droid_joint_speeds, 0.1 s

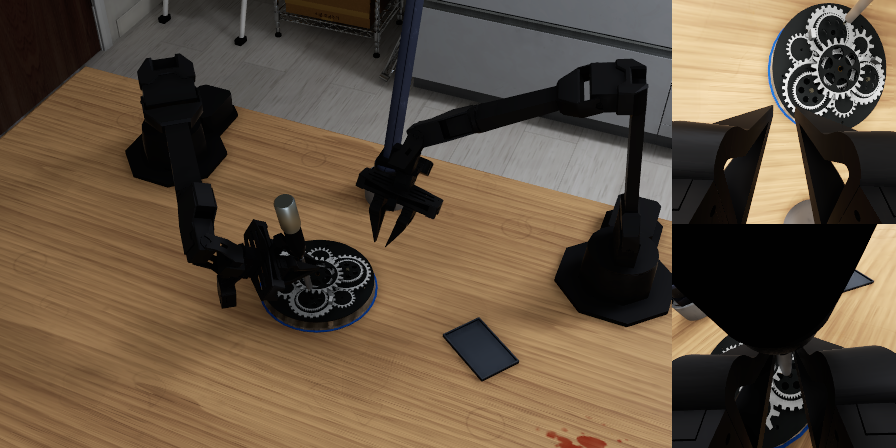R joints 39 41 68 62 83 77, 347 -7 114, -59 65 -48, 77 63 -9, 11. L joints 77 8 107 -23 53 -91, 221 75 103, 36 -16 -92, -2 -99 16, 20. Camera 1323 502 1231, -66 -31 -68, -41 91 -1

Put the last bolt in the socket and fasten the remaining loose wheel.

[0.02, -0.25, 0.41, 0.07, -0.42, -0.02, 0.99, -0.09, -0.19, 0.02, 0.31, 0.10, 0.47, 0.39]
